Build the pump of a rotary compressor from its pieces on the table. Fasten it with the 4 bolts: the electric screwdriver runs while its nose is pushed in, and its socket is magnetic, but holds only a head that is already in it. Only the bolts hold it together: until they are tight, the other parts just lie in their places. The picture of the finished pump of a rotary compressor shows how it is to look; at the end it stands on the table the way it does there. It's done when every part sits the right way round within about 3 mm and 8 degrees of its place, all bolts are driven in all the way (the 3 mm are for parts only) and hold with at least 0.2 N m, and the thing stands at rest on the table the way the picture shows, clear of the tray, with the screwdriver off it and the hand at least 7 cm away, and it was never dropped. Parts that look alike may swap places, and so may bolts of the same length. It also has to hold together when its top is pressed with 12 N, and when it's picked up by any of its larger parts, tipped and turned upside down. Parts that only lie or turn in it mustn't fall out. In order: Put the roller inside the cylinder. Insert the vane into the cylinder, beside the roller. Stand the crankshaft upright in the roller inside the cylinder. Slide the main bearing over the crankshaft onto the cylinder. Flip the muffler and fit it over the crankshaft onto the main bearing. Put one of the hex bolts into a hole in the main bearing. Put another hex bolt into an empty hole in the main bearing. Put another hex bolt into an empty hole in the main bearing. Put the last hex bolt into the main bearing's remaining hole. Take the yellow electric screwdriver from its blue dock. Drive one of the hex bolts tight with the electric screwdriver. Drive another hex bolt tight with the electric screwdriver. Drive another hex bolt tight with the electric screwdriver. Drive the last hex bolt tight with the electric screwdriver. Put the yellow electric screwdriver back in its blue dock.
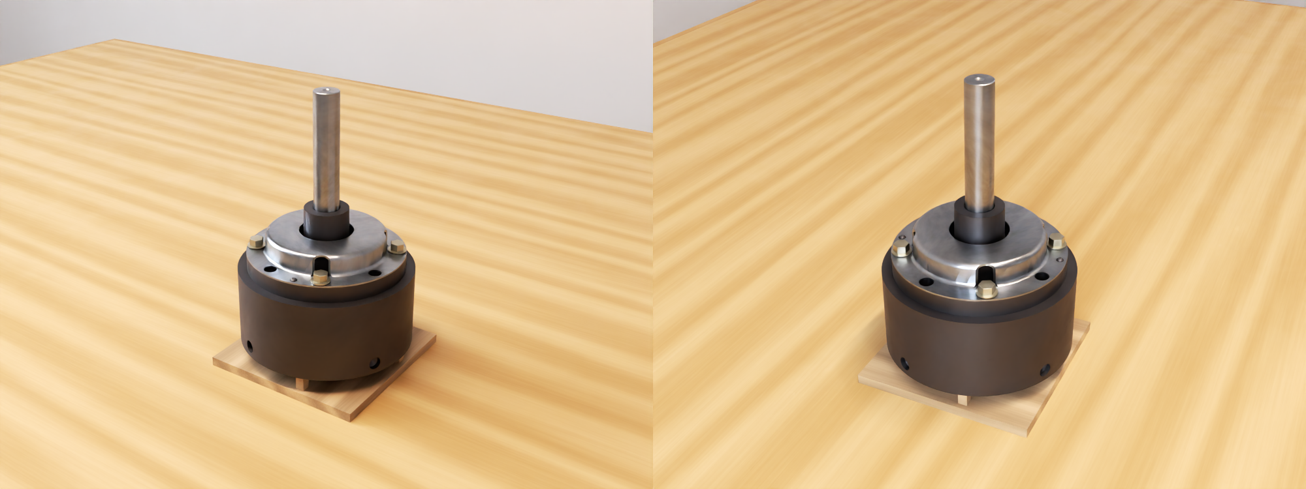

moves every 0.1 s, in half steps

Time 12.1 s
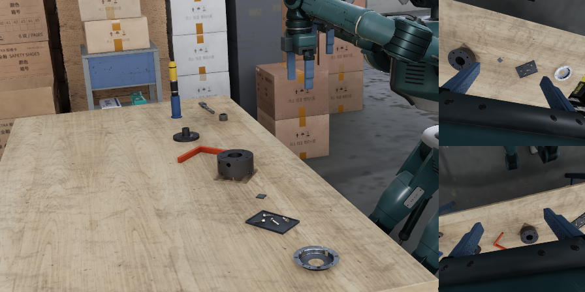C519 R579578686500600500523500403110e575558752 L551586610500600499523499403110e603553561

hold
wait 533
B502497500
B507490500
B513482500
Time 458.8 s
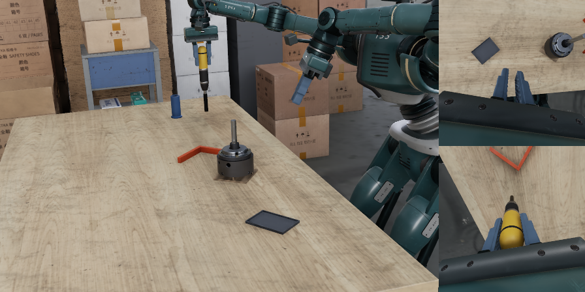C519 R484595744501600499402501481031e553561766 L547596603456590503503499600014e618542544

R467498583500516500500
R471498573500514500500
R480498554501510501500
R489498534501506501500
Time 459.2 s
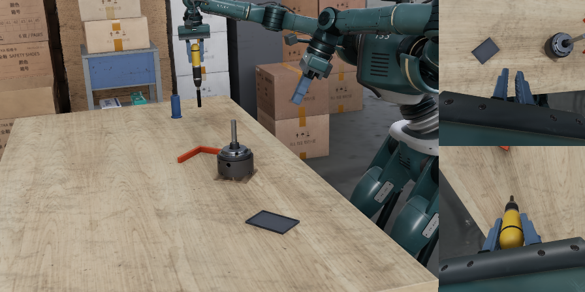C519 R479595760501600499400501492031e551560763 L547596603456590503503499600014e618542544

R496498516
R499498504
hold
R499496499500502500500
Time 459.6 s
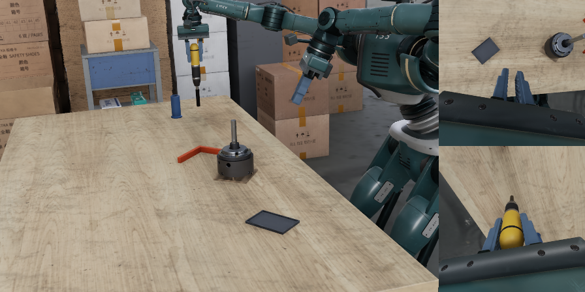C519 R478595762501600499400500493031e550560762 L547596603456590503503499600014e618542544

hold
R501498499
hold
hold
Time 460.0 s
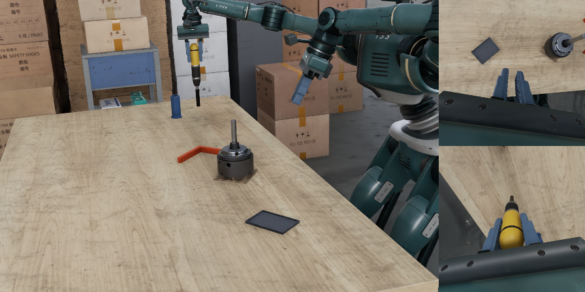C519 R478595762501600499400501494031e550560762 L547596603456590503503499600014e618542544

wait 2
B500499500
B501496500
B501492500
B502487500
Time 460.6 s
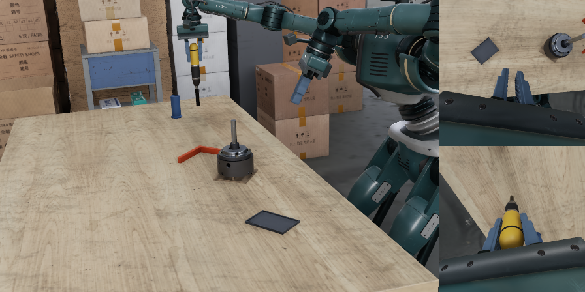C519 R477595763501600499400501494031e550560763 L546596604456590503503498600014e618542546

B502483500
B503479500
B504476500
B504473500
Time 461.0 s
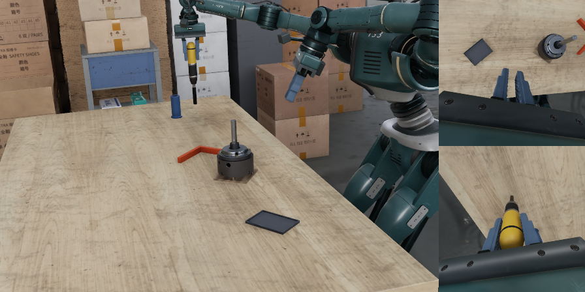C519 R474595771501600499400500494031e546560771 L543596612456590503503499600014e614542554

B504470500
B505467500
B505465500
B505463500
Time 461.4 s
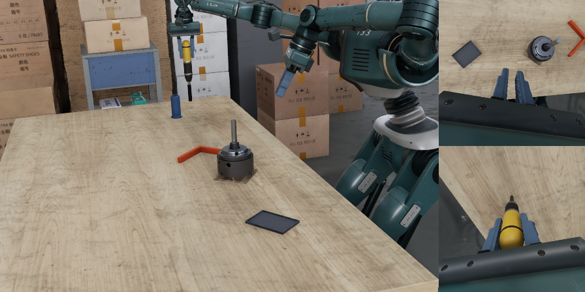C519 R470595783501600499400500494031e541560784 L538596623456590503503499600014e609542567

B505462500
B506462500
B506462500
B505462500
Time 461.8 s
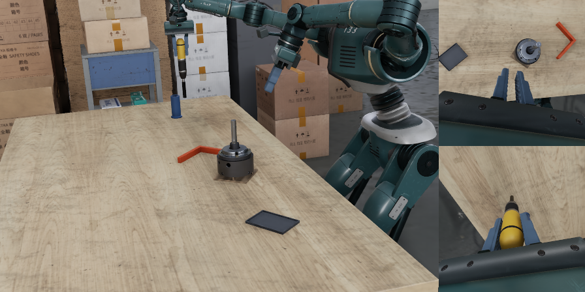C519 R463595800501600499400501494031e535560800 L531596641456590503503499600014e603542582

B505463500
B505464500
B505466500
B505469500
